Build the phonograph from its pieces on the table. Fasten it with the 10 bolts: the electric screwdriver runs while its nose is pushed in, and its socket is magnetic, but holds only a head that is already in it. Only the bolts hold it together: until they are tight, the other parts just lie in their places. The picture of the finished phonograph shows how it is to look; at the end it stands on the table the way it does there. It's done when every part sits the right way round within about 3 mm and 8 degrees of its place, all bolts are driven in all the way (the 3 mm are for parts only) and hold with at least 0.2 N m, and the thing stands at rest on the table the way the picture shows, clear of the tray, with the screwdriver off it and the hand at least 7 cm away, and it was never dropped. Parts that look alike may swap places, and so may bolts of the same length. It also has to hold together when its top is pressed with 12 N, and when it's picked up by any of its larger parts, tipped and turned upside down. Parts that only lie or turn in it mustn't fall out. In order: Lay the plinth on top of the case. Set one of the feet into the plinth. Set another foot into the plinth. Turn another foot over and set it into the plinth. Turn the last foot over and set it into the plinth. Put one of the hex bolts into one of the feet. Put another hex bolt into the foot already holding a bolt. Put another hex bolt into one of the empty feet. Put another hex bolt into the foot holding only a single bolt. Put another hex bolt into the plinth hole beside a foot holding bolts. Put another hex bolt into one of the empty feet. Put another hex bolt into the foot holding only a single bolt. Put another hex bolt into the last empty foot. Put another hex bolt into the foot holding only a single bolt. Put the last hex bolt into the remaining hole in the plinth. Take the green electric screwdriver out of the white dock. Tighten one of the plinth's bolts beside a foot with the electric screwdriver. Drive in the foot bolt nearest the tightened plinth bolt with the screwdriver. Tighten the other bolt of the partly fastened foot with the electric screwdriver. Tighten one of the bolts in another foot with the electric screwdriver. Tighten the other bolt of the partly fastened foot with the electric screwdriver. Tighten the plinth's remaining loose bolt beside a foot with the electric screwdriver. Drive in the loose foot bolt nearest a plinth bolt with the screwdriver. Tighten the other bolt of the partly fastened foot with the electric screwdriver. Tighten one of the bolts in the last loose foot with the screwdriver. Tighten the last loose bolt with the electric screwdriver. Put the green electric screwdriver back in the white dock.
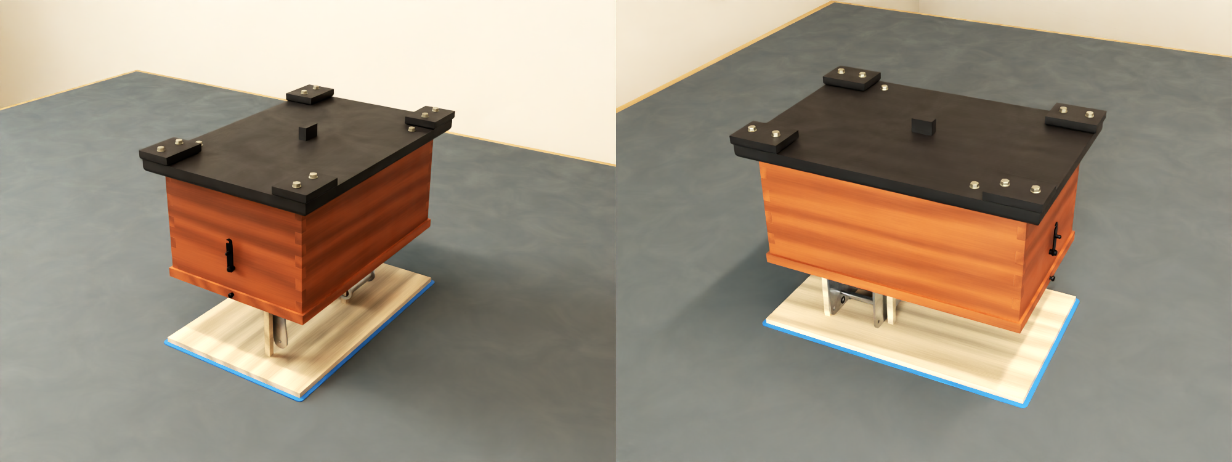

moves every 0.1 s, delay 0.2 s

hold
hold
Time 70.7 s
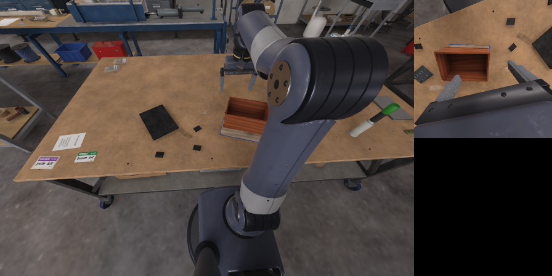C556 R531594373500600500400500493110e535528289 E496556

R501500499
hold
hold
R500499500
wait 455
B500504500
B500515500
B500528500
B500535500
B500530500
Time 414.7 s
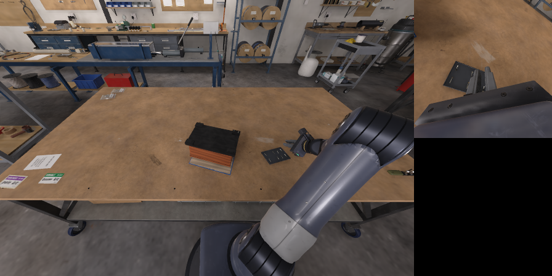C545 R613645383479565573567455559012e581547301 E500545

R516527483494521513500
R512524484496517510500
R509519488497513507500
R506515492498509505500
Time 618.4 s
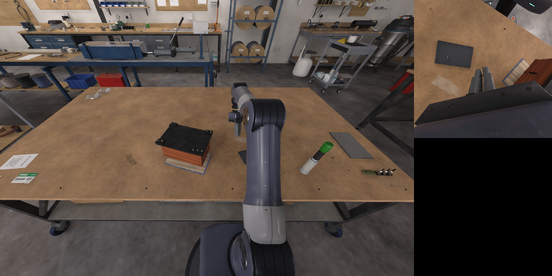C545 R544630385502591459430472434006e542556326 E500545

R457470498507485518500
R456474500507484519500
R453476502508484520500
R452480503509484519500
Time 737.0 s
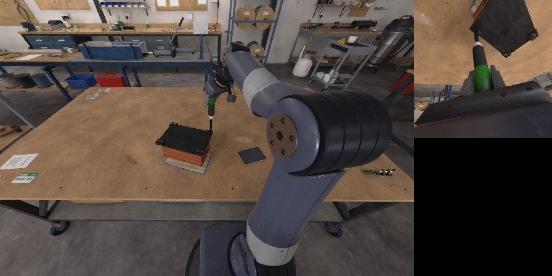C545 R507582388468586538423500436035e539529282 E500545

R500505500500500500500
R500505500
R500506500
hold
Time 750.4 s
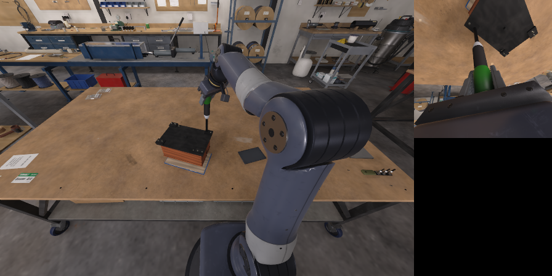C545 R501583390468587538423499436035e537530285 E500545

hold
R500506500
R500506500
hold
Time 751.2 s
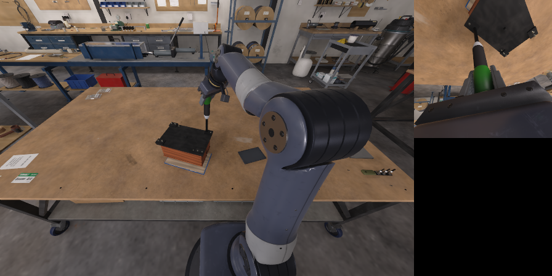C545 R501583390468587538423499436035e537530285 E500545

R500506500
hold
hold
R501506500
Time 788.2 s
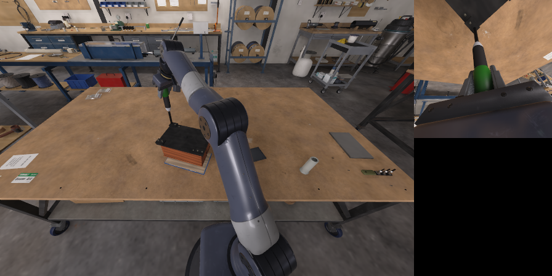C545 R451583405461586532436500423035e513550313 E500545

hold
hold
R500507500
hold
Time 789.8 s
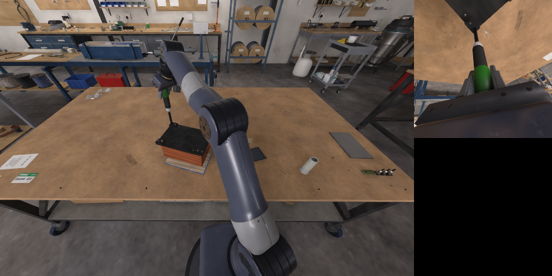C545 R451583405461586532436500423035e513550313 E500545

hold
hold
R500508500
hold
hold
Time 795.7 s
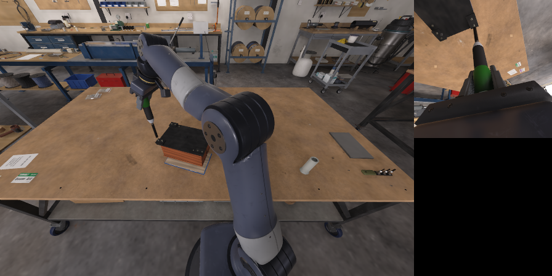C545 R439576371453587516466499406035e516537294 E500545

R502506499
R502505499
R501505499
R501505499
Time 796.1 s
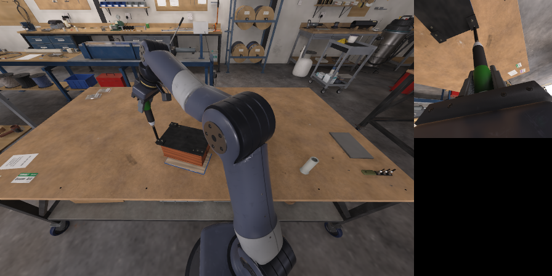C545 R439580371453587516466499406035e517537294 E500545

R501506499
R501506499
hold
R500505500
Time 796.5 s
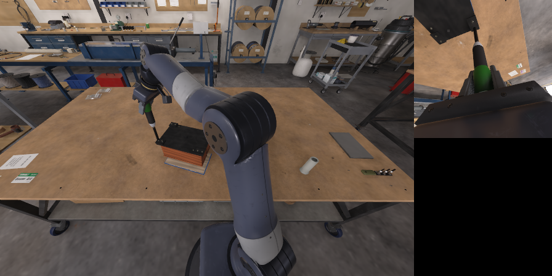C545 R439581371453587516466499406035e517537294 E500545

hold
hold
R501505500
hold
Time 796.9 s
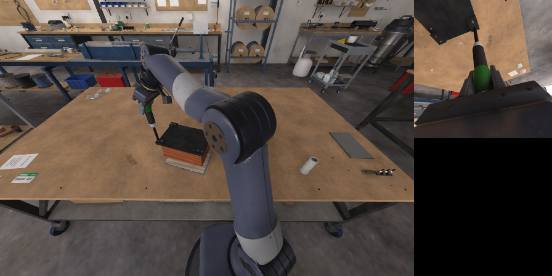C545 R439582371453587516466499406035e517537294 E500545

hold
R500506500
hold
hold
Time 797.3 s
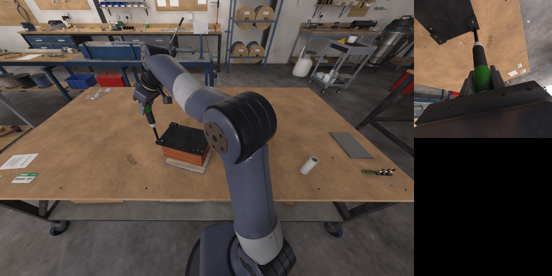C545 R439582371453587516466499406035e517537294 E500545

hold
hold
hold
hold
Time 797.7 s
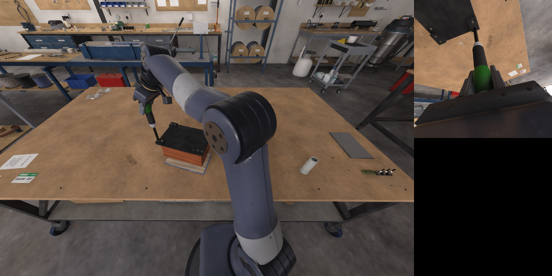C545 R439582371453587516466499406035e517537294 E500545

hold
hold
hold
hold
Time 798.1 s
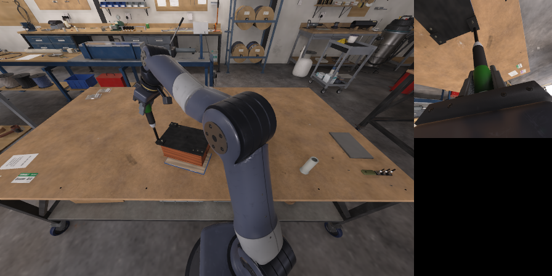C545 R439582371453587516466499406035e517537294 E500545

R500505499
hold
R501506500
hold
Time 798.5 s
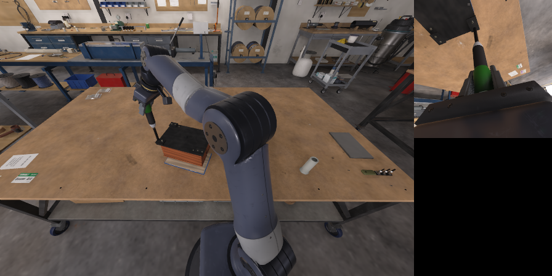C545 R439582371453587516466499406035e517537294 E500545

hold
hold
R500506500
hold
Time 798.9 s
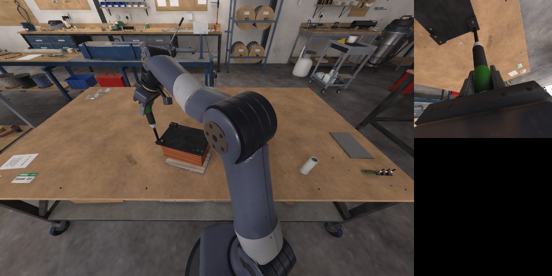C545 R439582371453587516466499406035e517537294 E500545

hold
hold
R500506499
hold
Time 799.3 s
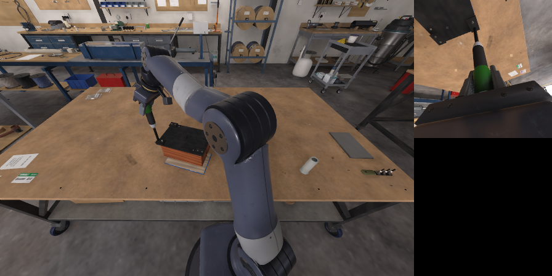C545 R439583371453587516466499406035e517537294 E500545

R500506500
hold
R501506500
hold
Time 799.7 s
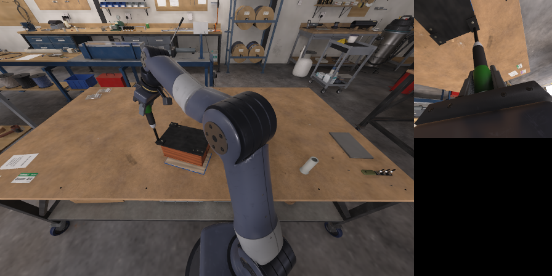C545 R439583371453587516466499406035e517537294 E500545

hold
R500506500
hold
hold
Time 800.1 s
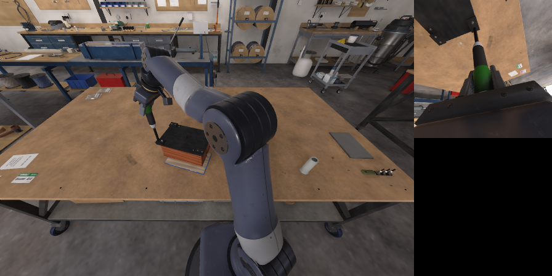C545 R439583371453587516466499406035e517537294 E500545

R500506500
hold
hold
R501506499
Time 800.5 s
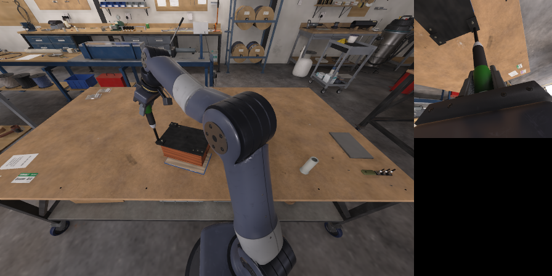C545 R439583371453587516466499406035e517537294 E500545

hold
R500506500
hold
R500506500
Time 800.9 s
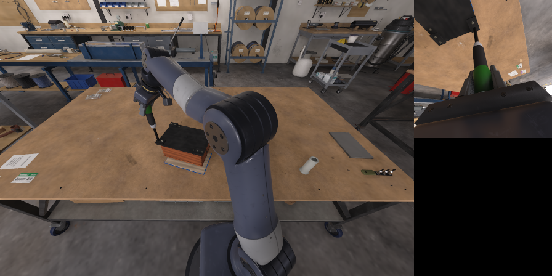C545 R439583371453587517466499406035e517536293 E500545

hold
hold
R500507500
hold
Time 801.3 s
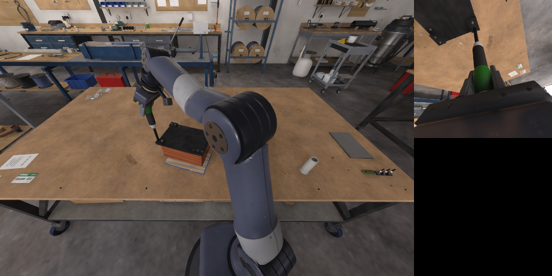C545 R439583371453587516466499406035e517537294 E500545

hold
R500506500
hold
hold
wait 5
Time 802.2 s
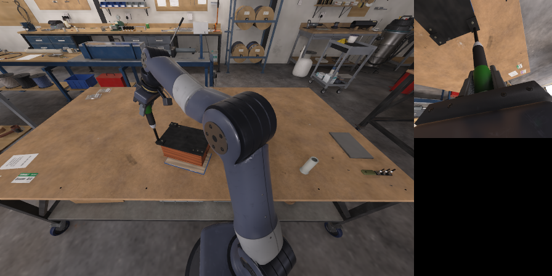C545 R439583371453587516466499406035e517537294 E500545

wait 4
R501505500
R500502500
R500497500
R500491499
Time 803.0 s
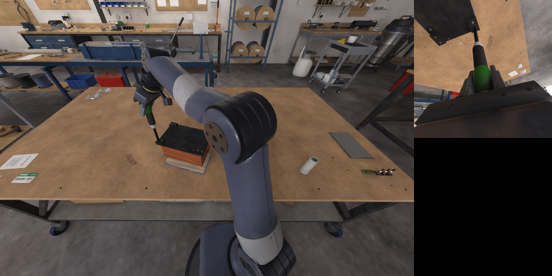C545 R439583371453587516466499406035e517537294 E500545

R501487499
R504481498
R508484497
R511488495
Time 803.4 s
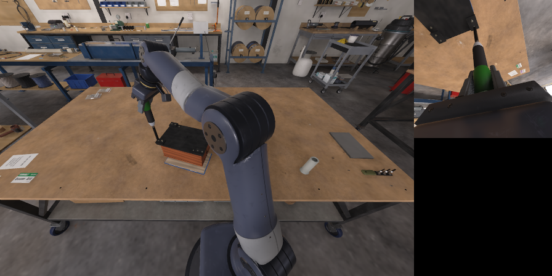C545 R439579371453587516466499406035e517537294 E500545

R512492495
R510495496
R507497497
hold
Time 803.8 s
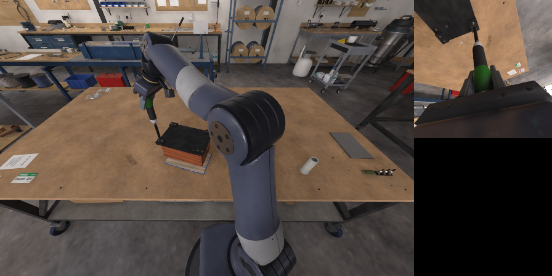C545 R443575370453587516466499406035e519535292 E500545

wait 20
R502498499
hold
hold
R502501500
R502505500
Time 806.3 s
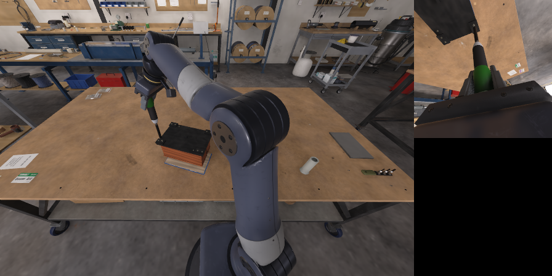C545 R444575369453587516466499406035e520535291 E500545

R502507500
R502507499
R502508499
R502507499
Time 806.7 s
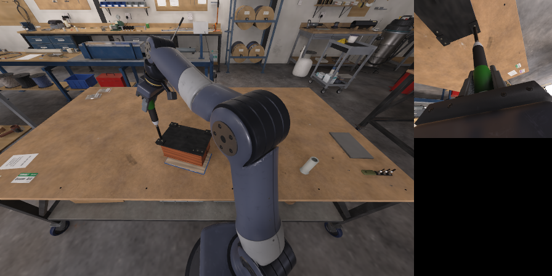C545 R444578370453587516466499406035e520535291 E500545

R502505499
R502505499
R501505499
R501505500
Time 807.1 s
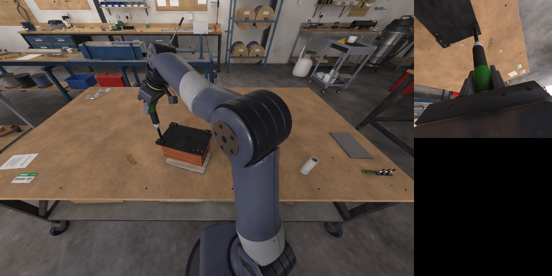C545 R444581370453587516466499406035e520534291 E500545

R501505500
R501505500
R501505499
hold
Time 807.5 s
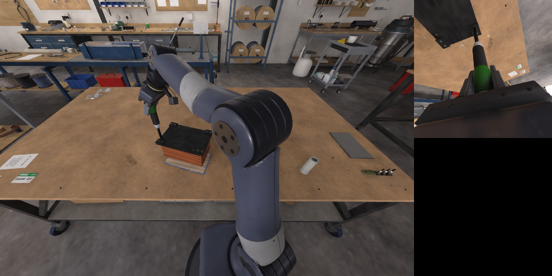C545 R445581370453587516466499406035e520534291 E500545

R500505500
R500506500
hold
hold
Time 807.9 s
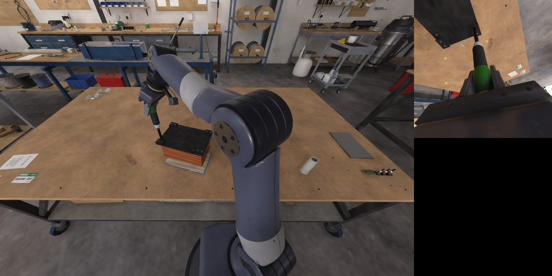C545 R444582370453587516466499406035e520534291 E500545

hold
hold
hold
hold
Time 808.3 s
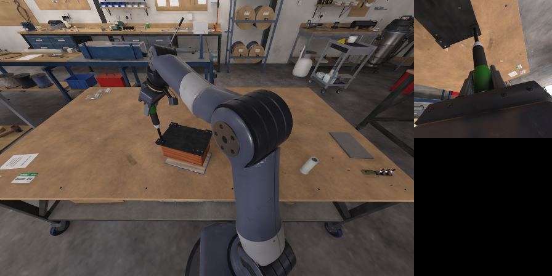C545 R444582370453587516466499406035e520534291 E500545

hold
hold
hold
hold
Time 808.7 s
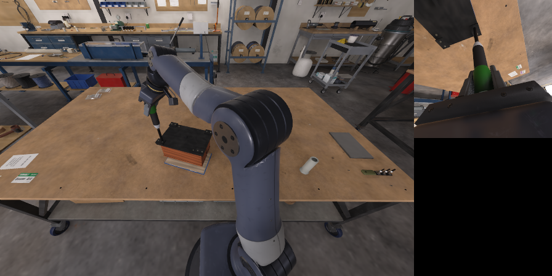C545 R444582370453587516466499406035e520534291 E500545

hold
R501505500
hold
R501506500
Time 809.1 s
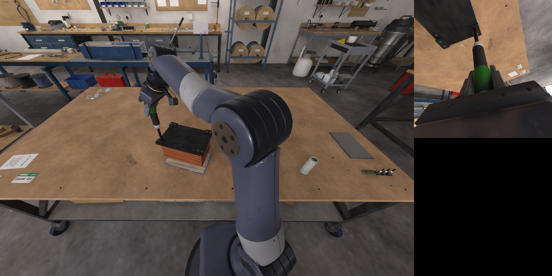C545 R444582370453587516466499406035e520534291 E500545

hold
hold
hold
hold
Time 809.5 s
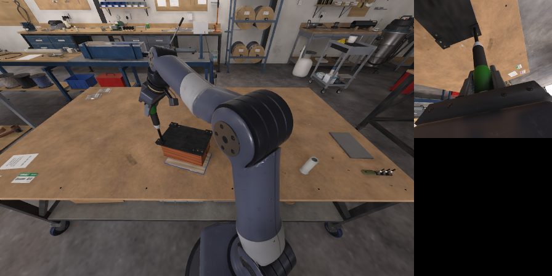C545 R445582370453586516466499406035e520534291 E500545

R500506500
hold
hold
hold
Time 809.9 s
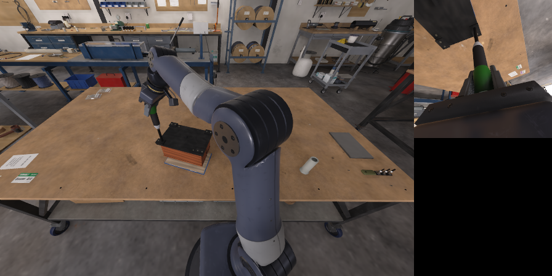C545 R444583370453587516466499406035e520534291 E500545

R501506500
hold
hold
R500506500
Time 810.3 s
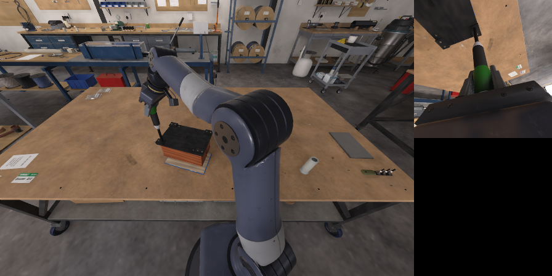C545 R444583370453587516466499406035e520534291 E500545

hold
hold
R500506500
hold
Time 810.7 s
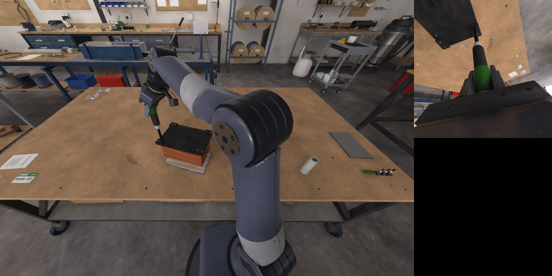C545 R444583370453587516466499406035e520534291 E500545

hold
R501506500
hold
hold
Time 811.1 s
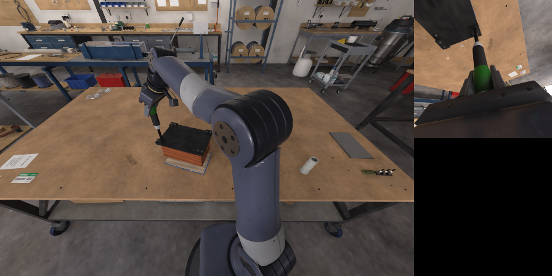C545 R444583370453587516466499406035e520534291 E500545

R500506500
hold
hold
R500506500
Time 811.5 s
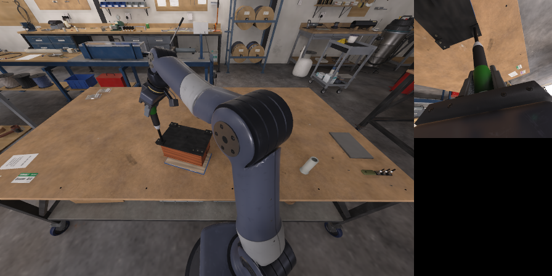C545 R444583370453587516466499406035e520534291 E500545

hold
hold
R501507500
R501506500
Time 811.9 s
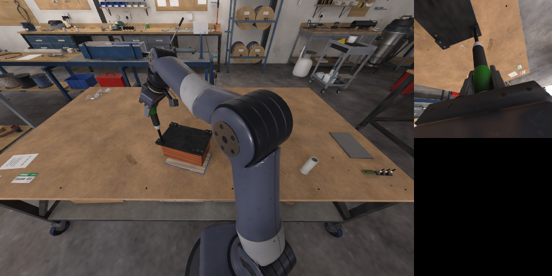C545 R444583370453587516467499406035e520534291 E500545

hold
hold
R500507500
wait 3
R500506500
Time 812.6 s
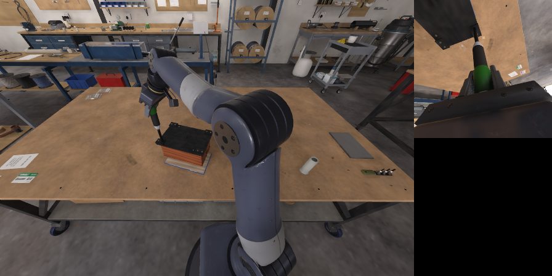C545 R444583370453587516466499406035e520534291 E500545

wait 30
R501505500
R501503500
R501498501
R501492501500501500500
R505488504500502500500
R512481507501503500500
R520481512501505500500
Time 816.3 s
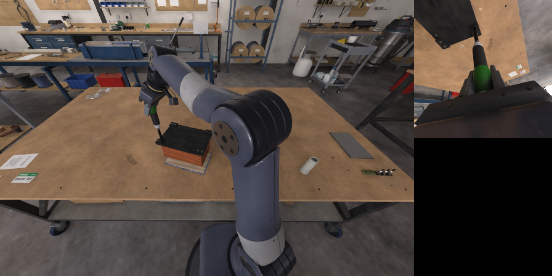C545 R445582370453587516466498406035e520535291 E500545

R527484517500508500500
R534487522500510500500
R540490525500512499500
R544492526500513499500
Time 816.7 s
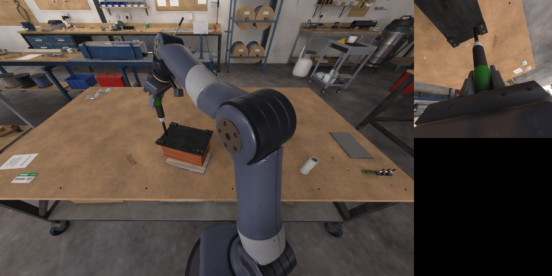C545 R452575375454587520458499409035e523534292 E500545

R547494526500513500500
R548493524500514500500
R550493523500514500500
R549494520500513500500
